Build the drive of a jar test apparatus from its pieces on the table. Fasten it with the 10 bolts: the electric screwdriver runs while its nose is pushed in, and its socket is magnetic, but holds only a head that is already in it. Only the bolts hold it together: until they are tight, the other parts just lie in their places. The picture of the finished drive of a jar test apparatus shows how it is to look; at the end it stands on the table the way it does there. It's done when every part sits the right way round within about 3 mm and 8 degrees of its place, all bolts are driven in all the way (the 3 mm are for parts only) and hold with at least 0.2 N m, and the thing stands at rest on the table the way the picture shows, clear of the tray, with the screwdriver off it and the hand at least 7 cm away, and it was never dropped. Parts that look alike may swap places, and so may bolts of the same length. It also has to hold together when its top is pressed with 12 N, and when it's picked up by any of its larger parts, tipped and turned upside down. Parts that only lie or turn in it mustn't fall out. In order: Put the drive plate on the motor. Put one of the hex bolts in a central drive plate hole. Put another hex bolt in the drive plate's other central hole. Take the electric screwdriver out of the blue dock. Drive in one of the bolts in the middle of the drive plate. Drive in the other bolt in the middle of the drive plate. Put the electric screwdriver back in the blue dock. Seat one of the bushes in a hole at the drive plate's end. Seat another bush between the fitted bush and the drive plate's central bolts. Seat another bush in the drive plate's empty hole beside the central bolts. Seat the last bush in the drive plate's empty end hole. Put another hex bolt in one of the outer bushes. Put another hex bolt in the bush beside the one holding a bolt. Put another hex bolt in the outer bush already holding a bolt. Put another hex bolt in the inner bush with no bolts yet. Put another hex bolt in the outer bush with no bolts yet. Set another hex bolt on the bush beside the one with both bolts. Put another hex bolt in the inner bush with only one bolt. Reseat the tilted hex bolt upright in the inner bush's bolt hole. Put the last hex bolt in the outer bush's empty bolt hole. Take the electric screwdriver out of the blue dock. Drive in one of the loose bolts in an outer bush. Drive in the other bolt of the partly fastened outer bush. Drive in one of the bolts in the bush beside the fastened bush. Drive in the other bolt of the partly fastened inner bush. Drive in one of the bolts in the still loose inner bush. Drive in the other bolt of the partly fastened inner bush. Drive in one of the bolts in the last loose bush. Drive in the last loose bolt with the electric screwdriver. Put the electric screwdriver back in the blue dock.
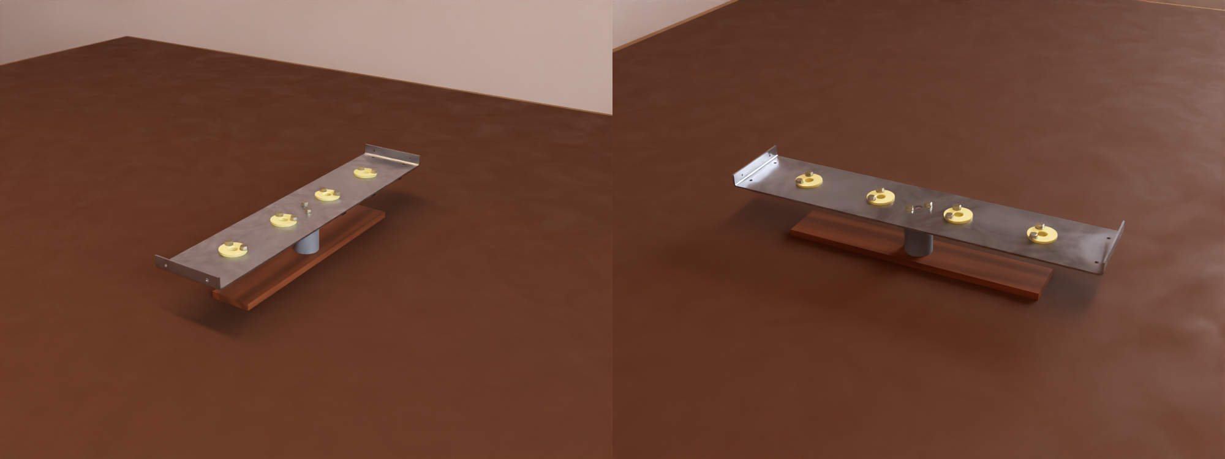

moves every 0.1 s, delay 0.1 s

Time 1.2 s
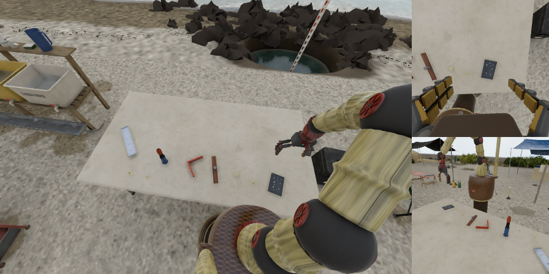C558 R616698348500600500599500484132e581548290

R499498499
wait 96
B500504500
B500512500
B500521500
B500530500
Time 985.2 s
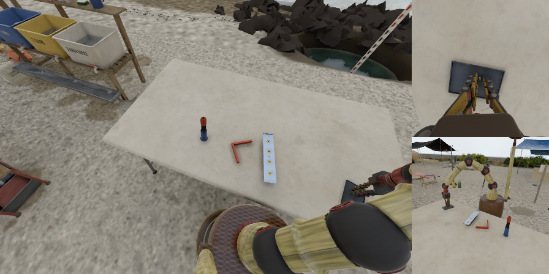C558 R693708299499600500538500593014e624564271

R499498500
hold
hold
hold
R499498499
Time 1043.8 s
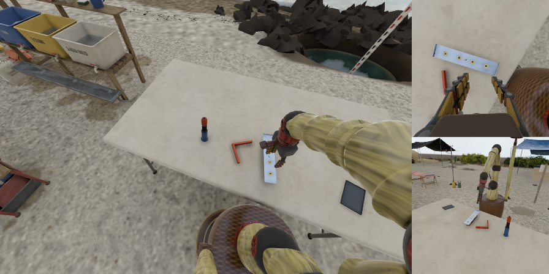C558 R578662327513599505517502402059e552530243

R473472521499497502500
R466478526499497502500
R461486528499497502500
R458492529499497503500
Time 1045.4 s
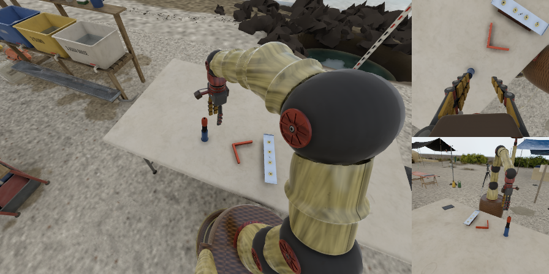C558 R510647374502600500536499407059e539535280

R470512521500497502500
R478516516500498502500
R488518510
R495515504
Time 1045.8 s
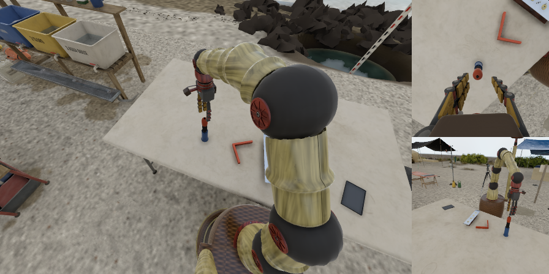C558 R498653382500600499540499408059e533541290

R499508500
hold
hold
hold
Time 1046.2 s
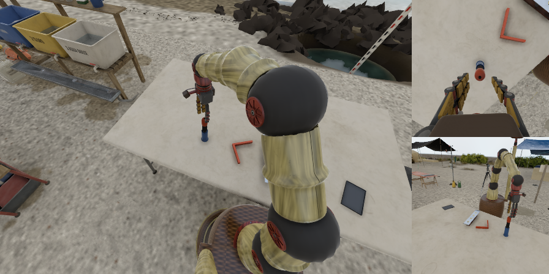C558 R497656383500600499540499408059e532543293

hold
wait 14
R502505499
R503514500501499500500
R502525500
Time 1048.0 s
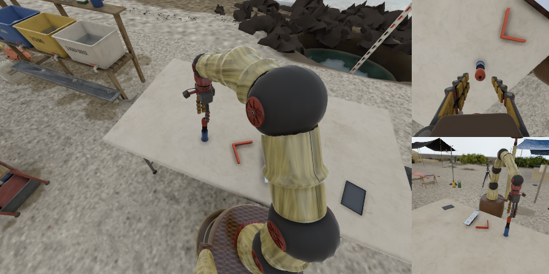C558 R497657383499600499540500408059e532543293

R500531500
R500534500
R501535500
R501530499
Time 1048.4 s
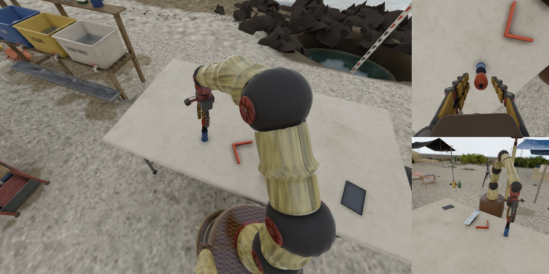C558 R497670383500600500541500409059e530547298

R501524498
R500517497
R501513497
R501507498
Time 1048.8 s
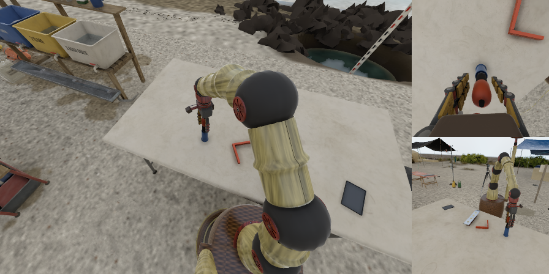C558 R497682383500600500540500409059e528552302

R501503499
hold
R501498499
R501498499500500501460
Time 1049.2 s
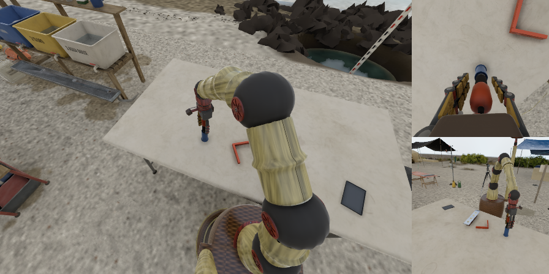C558 R497685383500600500540500409059e528553303

R501498498500500501460
R501498498500500500460
hold
R500498499500500500464
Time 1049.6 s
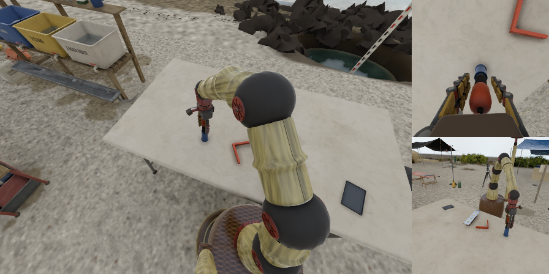C558 R497685383499600500540500409051e528552303

hold
hold
hold
hold
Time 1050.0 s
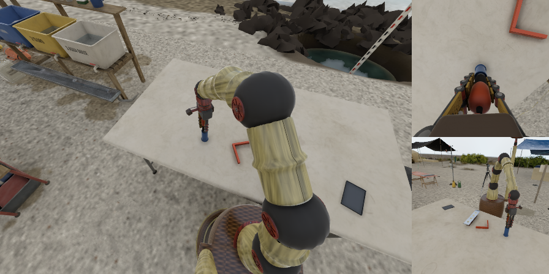C558 R497684383499600500540500409031e528553303

hold
hold
hold
hold
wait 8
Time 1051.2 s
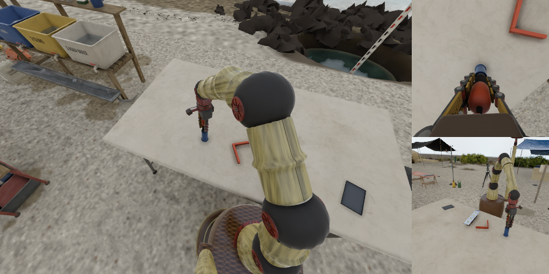C558 R497684383499600500540500409031e528553303

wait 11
R501493500
R502485499
R502476499
R502472498
R502471498
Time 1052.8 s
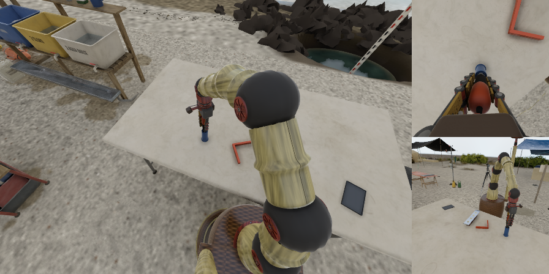C558 R498680383499600500540500409031e529550300

R501473498
R501474499
R501474500
R503473499
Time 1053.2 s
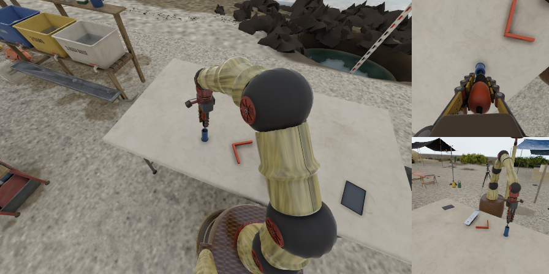C558 R498669383499600500540500409031e531547296

R506474498
R515478498
R528483497
R540490496
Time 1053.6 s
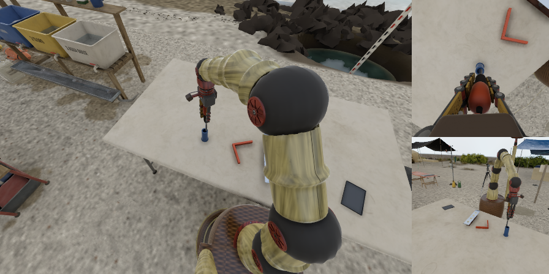C558 R501659383499600500541500409031e533543293

R545495496
R549498494
R552500492
R553502491
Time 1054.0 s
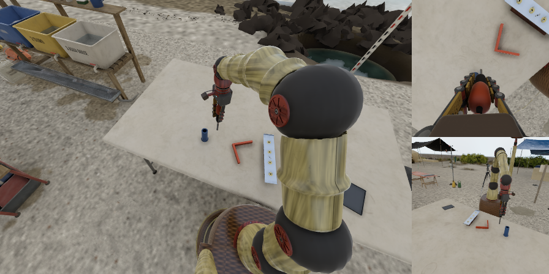C558 R519658382498600500540501409031e540540289

R553502491
R553502493
R553501494
R553502494
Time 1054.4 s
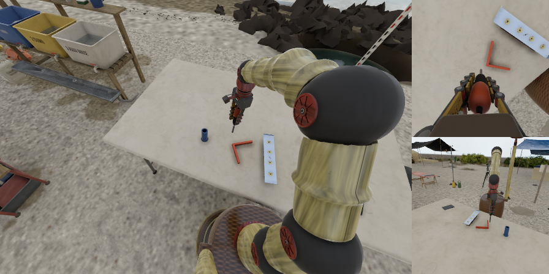C558 R541660379498600500540501409031e548539286

R553503494
R553504494
R553504494
R551503494
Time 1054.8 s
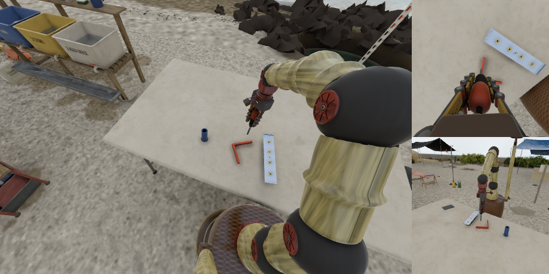C558 R563662377498600500540501409031e556539286

R547503493
R543503493
R539505493
R533507494
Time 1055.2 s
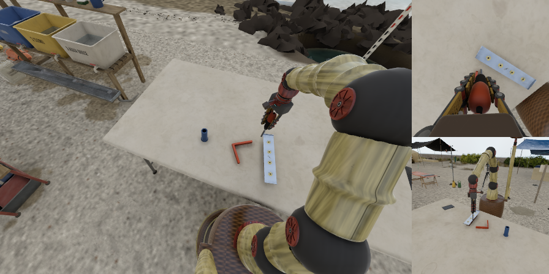C558 R583664375498600500540501409031e563540287

R527510495
R519511497
R510510499
R503506500
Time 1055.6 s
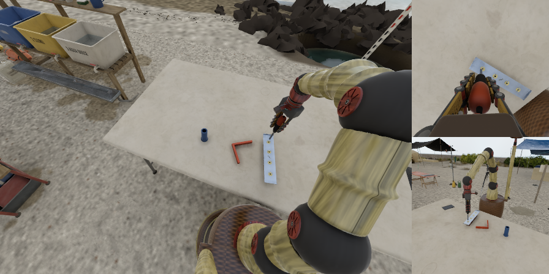C558 R595669374499600500541501409031e567542289

R500502499
hold
hold
R500497499
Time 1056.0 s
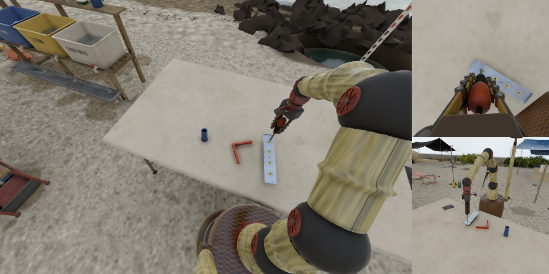C558 R596671374499600500541500409031e568543290

hold
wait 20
R497498498
R493498497
R492499497501500501500
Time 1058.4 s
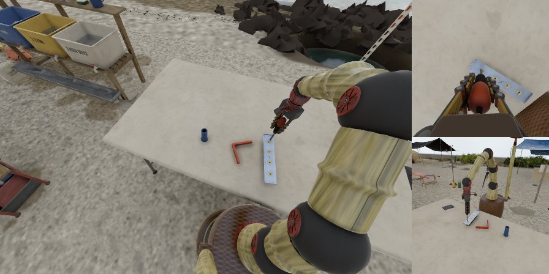C558 R595671374499600500540500409031e568543290

R494499497
R498499498
R500498499
hold
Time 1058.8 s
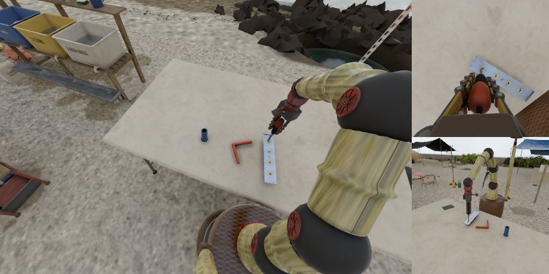C558 R593672373498600501540501409031e567543289

hold
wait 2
R500498499
R501500499
R501501499501502500500
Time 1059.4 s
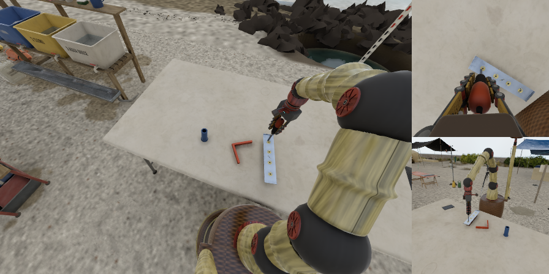C558 R593672373498600501540502409031e567543289

R501500499501509500500
R500499499501516500500
R500499499500518500500
R499499499500518500500
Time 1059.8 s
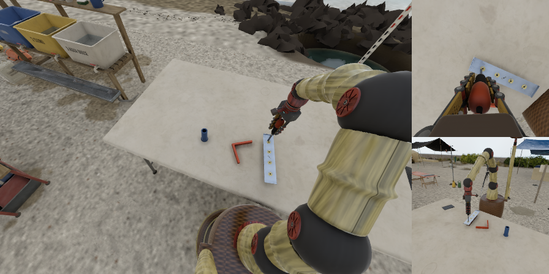C558 R594673373498600502525502403031e567543290

R499500499500519500500
R499500498500517500500
R499499498500509500500
hold
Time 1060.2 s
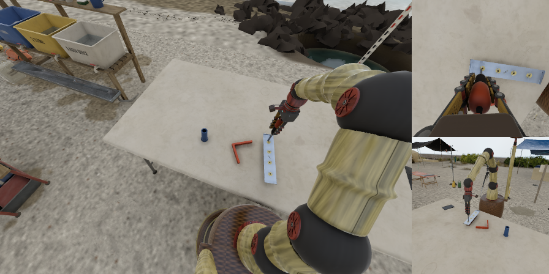C558 R593673373499600502501502400031e567543290

R500498499
R500498499500500500500
hold
hold
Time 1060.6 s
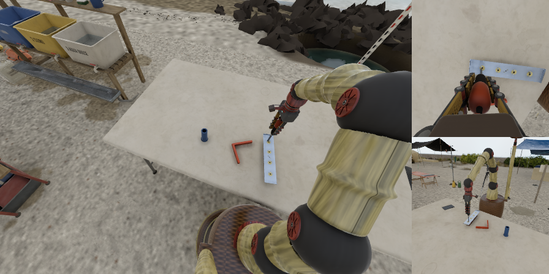C558 R593673373499600502500502400031e567543289

R500500499
R500503499
R500505498
R500505498
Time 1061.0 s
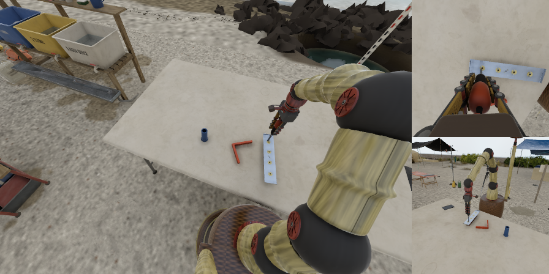C558 R593674373499600502500502400031e567543290

R500504498
R500504499
hold
R500504498
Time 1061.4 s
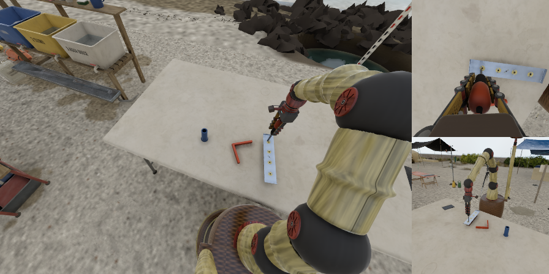C558 R593674374499600502500502400031e567543291

R500504498
hold
R500505498
hold
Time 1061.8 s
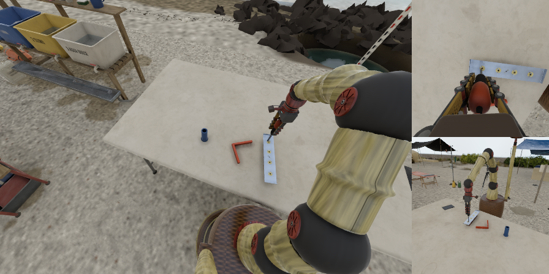C558 R593675374499600502500502400031e568544291

R500506498
hold
R501507498
hold
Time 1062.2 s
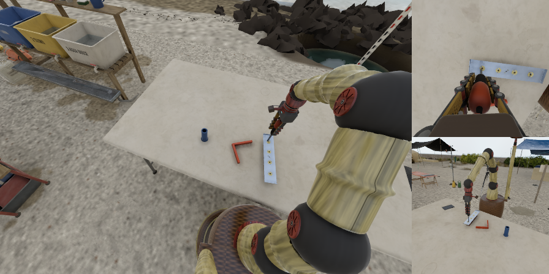C558 R593675374499600502500502400031e568544291

hold
R500508498
hold
R500509498
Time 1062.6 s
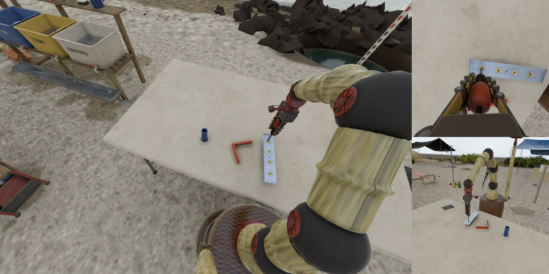C558 R594675374499600502500502400031e568544292

hold
R500510498
hold
R500511498
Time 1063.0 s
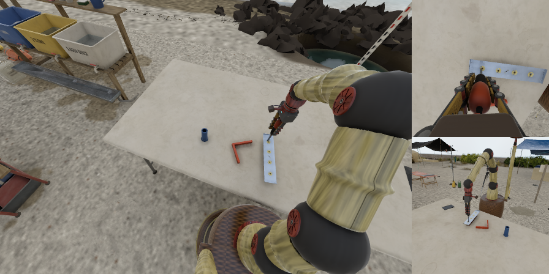C558 R594675374499600501500501400031e568544292

hold
hold
R500512497
hold
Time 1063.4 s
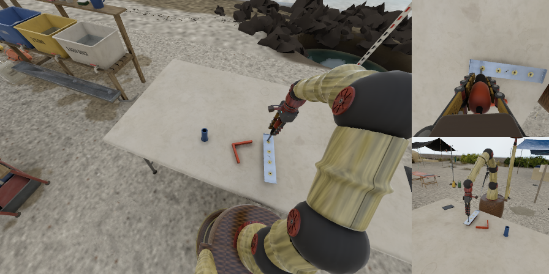C558 R594675375499600501500501400031e568544293

hold
R500512498
hold
hold
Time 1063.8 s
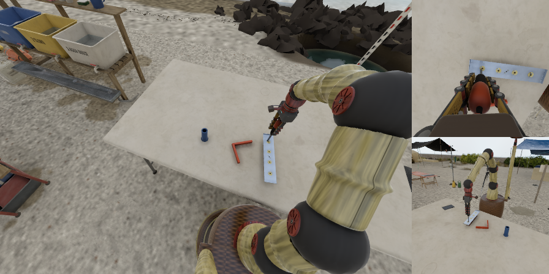C558 R594675375499600501500501400031e568544293

hold
hold
hold
hold
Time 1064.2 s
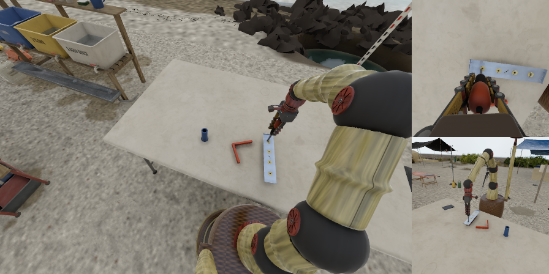C558 R594675375499600501500501400031e568545293

hold
hold
hold
hold
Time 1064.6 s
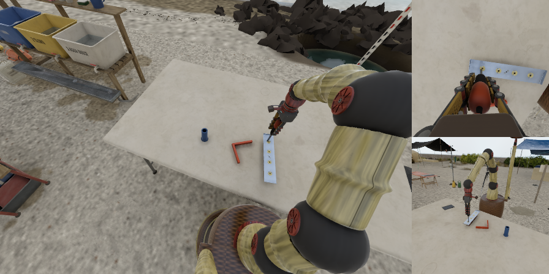C558 R594675375499600501501501400031e568545293

hold
R500511497
hold
hold
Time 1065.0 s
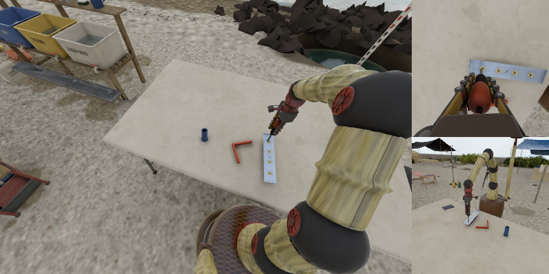C558 R594675375499600501500501400031e568544293

hold
hold
hold
hold
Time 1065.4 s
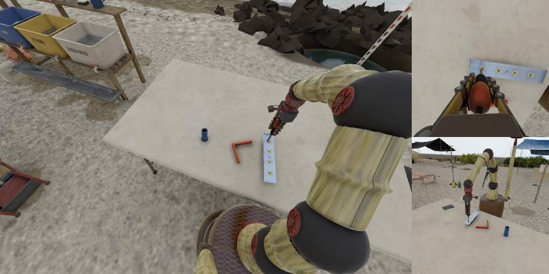C558 R594675375499600501500501400031e568544293

hold
hold
hold
hold
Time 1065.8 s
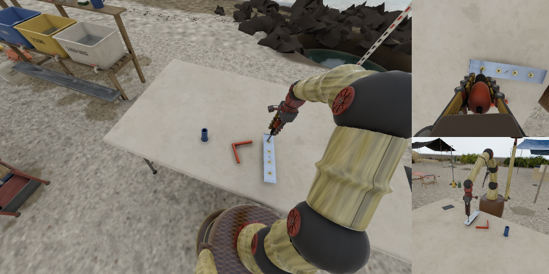C558 R594675375499600501500501400031e568544293

hold
hold
hold
R500509497
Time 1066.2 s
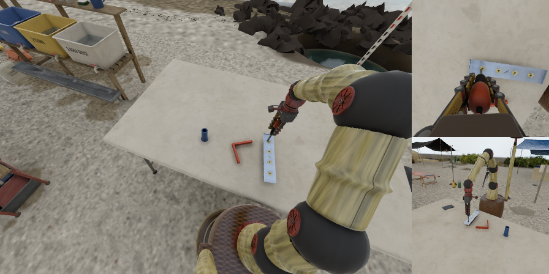C558 R594675375499600501500501400031e568544293

R500504497
R500498498
R501496502497500501500
R501496508492500502500
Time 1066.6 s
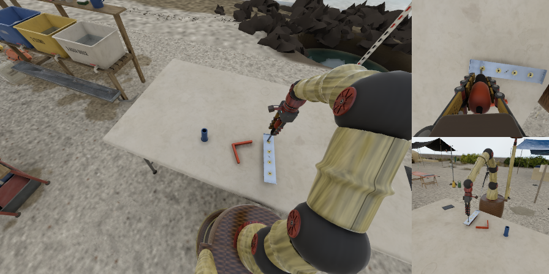C558 R593674374499600501500501400031e568544291

R502499514487500502500
R503500517485500502500
R504501518485500503500
R504502518485500503500
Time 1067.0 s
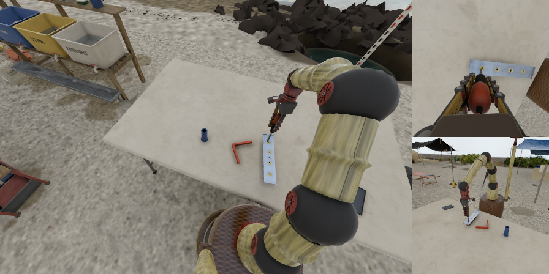C558 R594675379495598479501479402031e570552304

R504502517486500502500
R503501514487500502500
R502497511490500501500
R501495507493500501500
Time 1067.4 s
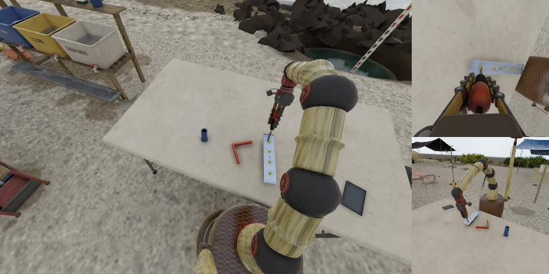C558 R595677386492591458502458409031e574567321

hold
hold
R500498498500500500500
R500498499
